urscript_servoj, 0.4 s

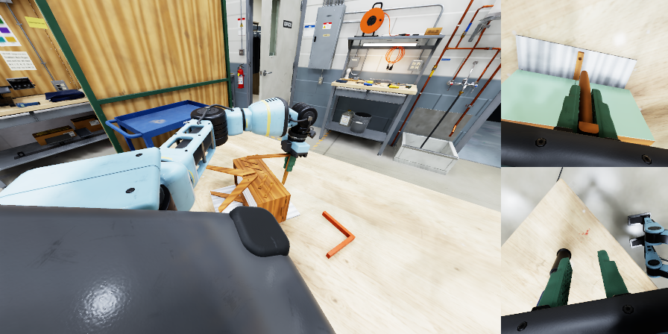R joints 148 65 -113 114 -76 90 137, 447 -339 239, 0 0 -100, -100 0 0, 34. L joints 118 68 -90 77 -88 98 7, 498 527 164, -14 -1 -99, -4 -100 2, 13. Torso joints 395. Base. Head 68 36. Camera 151 81 555, 31 75 -58, 92 -38 0
servoj([2.5858, 1.1324, -1.9659, 1.9887, -1.3350, 1.5646, 2.3836]) # right
rq_move(176) # right
servoj([2.0660, 1.1882, -1.5779, 1.3513, -1.5328, 1.7144, 0.1283]) # left
rq_move(224) # left
set_torso([0.395])
set_base([0.000, 0.000, 0.0000])
set_head([1.1797, 0.6236])

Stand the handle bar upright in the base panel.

servoj([2.5797, 1.1321, -1.9697, 1.9894, -1.3388, 1.5592, 2.3837]) # right
servoj([1.9898, 1.1763, -1.6157, 1.3067, -1.5483, 1.6081, 0.1071]) # left
rq_move(255) # left
set_torso([0.398])
